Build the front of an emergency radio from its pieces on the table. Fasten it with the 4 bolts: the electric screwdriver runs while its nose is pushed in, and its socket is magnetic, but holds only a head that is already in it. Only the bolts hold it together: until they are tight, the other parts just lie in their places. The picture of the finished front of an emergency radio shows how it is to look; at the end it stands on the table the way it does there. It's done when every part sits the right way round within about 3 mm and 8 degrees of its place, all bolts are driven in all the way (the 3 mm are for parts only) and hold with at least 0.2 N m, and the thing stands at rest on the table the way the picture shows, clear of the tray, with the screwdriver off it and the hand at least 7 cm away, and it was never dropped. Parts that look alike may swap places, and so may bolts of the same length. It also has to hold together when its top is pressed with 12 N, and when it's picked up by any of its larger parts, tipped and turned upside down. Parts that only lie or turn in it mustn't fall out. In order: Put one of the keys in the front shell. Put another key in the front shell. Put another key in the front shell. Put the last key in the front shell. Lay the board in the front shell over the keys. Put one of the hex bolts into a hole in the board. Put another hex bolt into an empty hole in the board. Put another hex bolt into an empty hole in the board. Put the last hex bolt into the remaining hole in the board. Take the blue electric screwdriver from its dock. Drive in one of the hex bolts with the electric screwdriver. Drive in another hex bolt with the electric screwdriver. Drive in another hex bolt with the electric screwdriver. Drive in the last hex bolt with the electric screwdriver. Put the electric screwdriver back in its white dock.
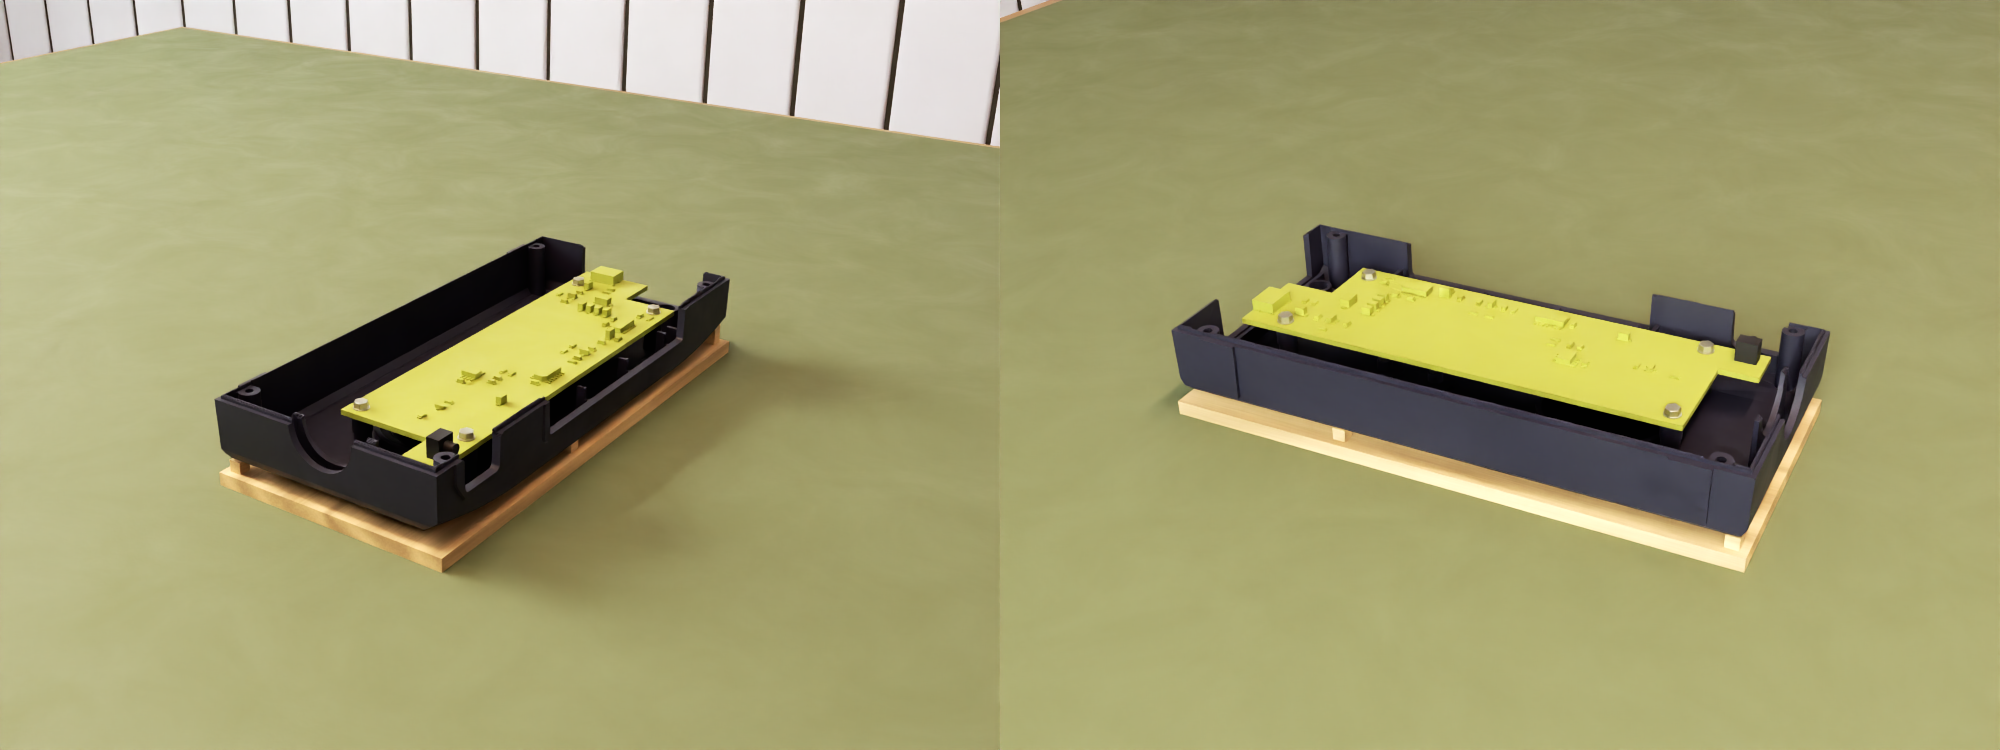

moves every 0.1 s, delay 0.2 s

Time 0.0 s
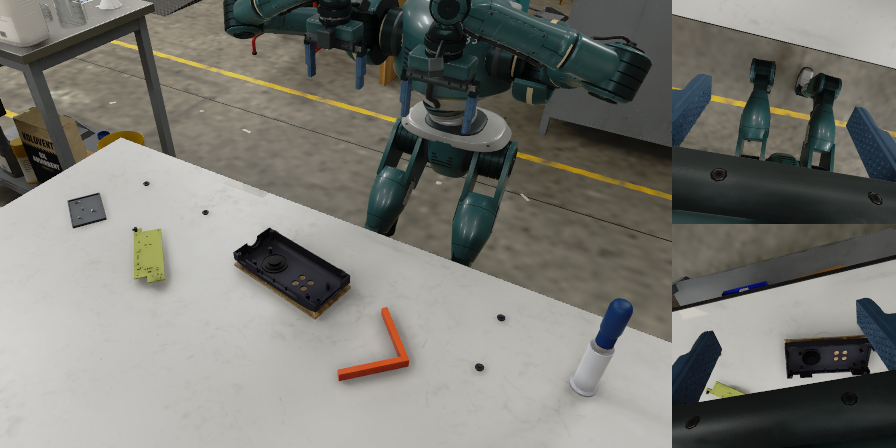C540 R499637532500600500587500450110e446616572 L546633478500600501413500549110e616603467

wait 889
R499501500500500500460
R494504499500503500460e497498509
R486509497500507500460e495496518
R475516495500511500460e493496529
R467523494500515500460e493496535
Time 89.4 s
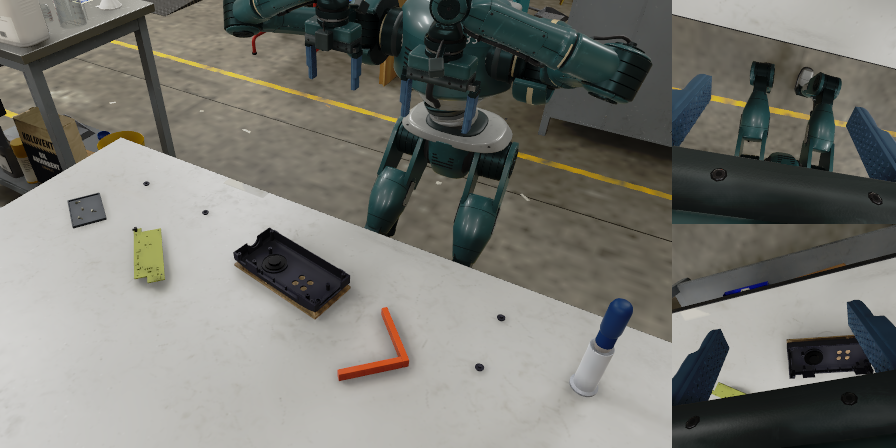C540 R496639532500600500584500446088e445615576 L546633478500600501413500549110e616602467

R461527493500517500460e494497535
R460528493500518500460
R459529493499519500460
R459529493499519500460
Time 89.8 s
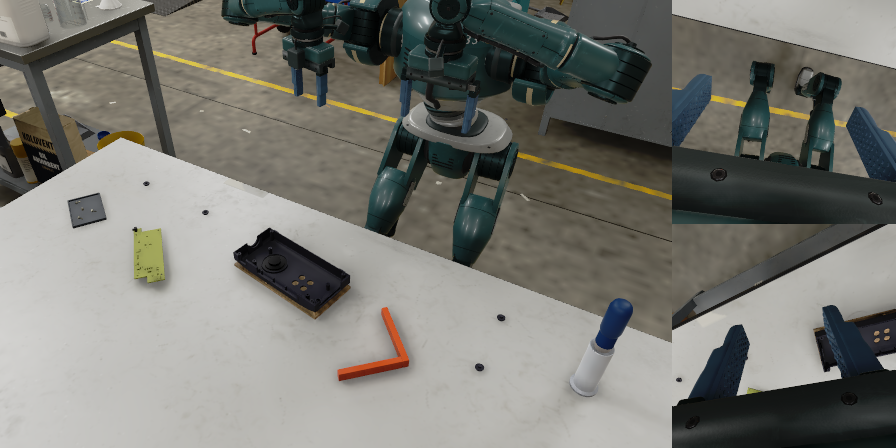C540 R481650529500600500569500428052e443615589 L546633478500600500413500550110e616602467

R457530493500519501468
R458530492500519501500
R459530491500519500500e499509509
R458531491500519500500
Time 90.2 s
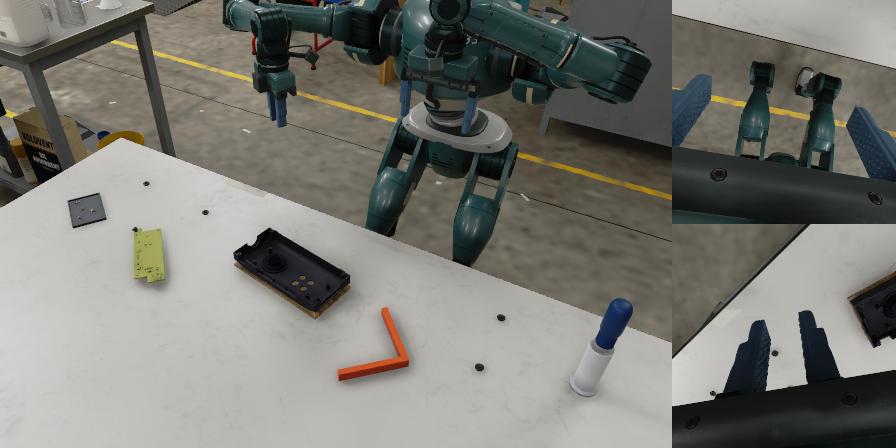C540 R463663526500600500546500411016e441622596 L546633478500600500413500549110e616603467

R458530491500519501500
R458530491499518501500
R459530491499518501500
R461529492500518500500
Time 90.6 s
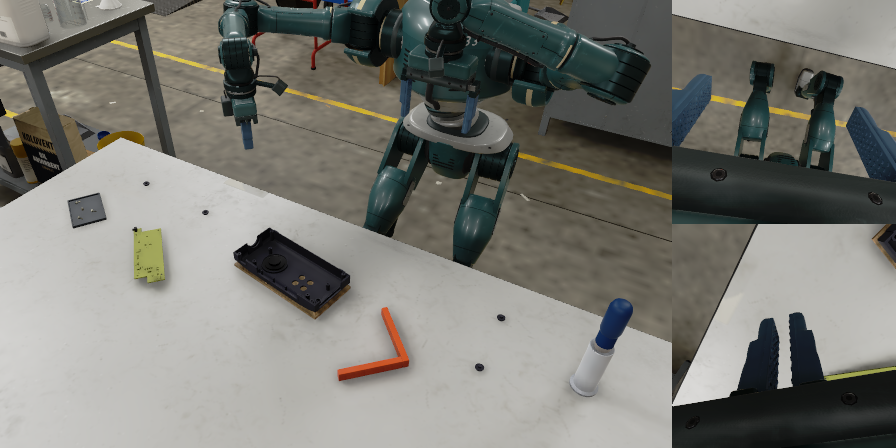C540 R445676523500600500520500402011e441626597 L546633478500600500413500549110e616603467

R463528492500518500500
R464528493500517501500
R466529493499516501500
R469530493499514500500
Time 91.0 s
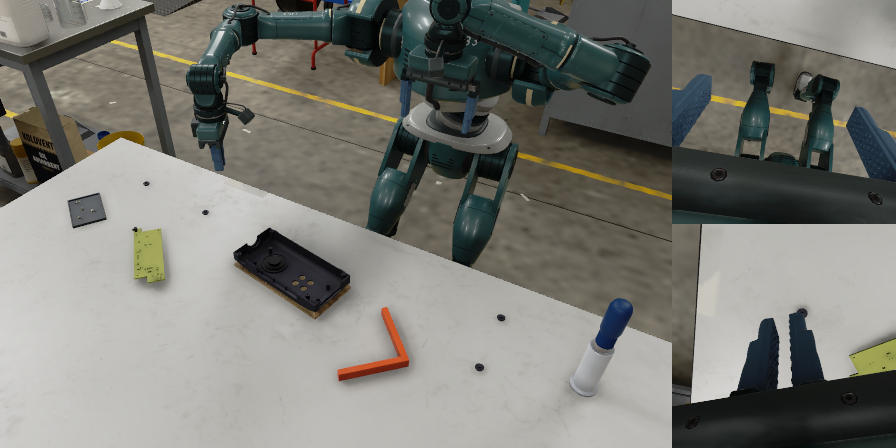C540 R429688520500600501494501400011e441630593 L546633478500600500413500549110e616603467

R475530495499511500500
R481530496500509501500
R490524497500505501500
R496517499
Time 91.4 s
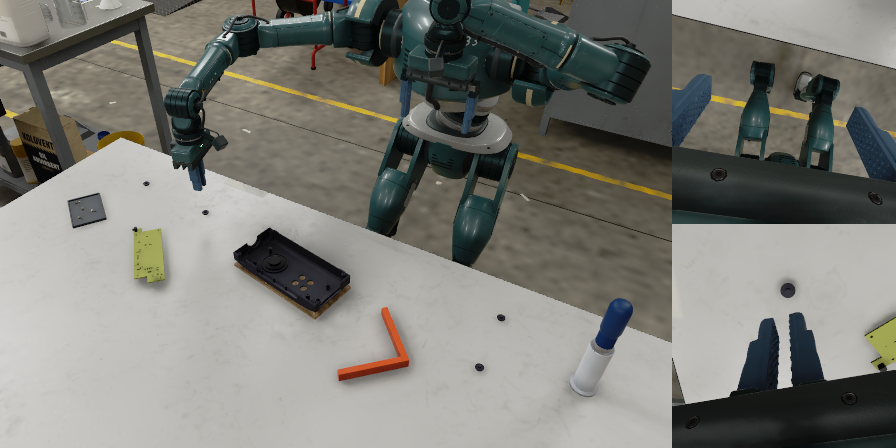C540 R418701519500600501476501403011e441635588 L546633478500600500413500549110e616603467

R499509499
R500503500
hold
hold
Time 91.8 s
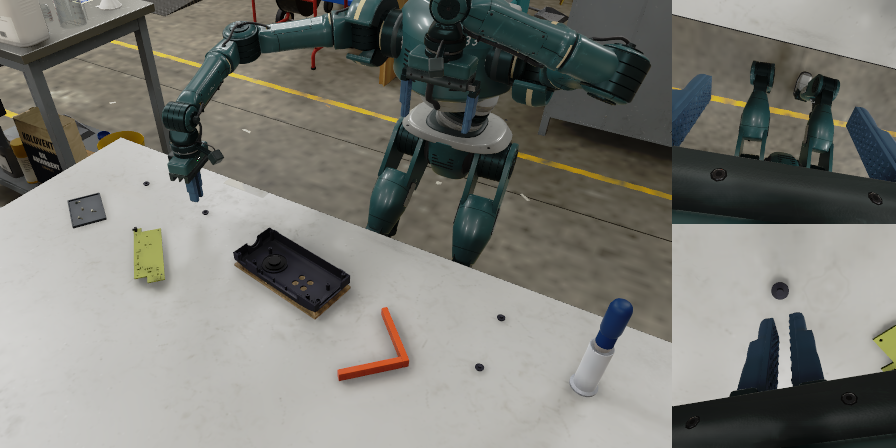C540 R417706518500600501475500403011e442637587 L546633478500600500413500549110e616603467

hold
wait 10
R502505499
R505512498
R508518498
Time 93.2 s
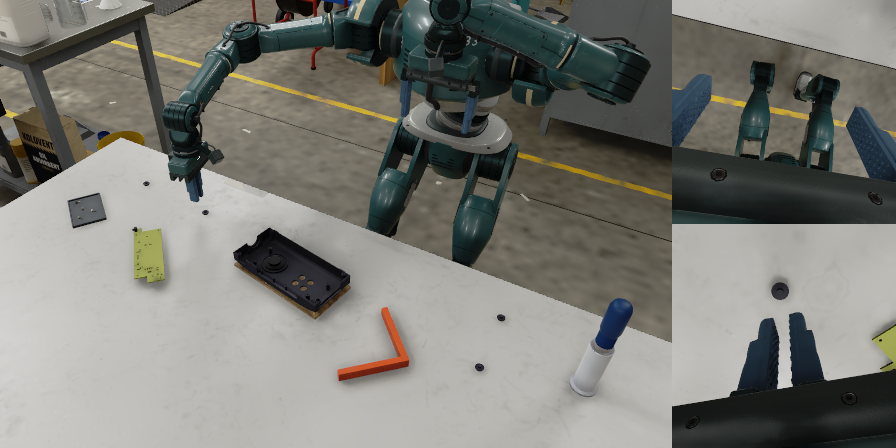C540 R417707518500600500475500403011e442637587 L546633478500600500413500549110e616603467

R509521499
R506518499
R503513499
R501507499
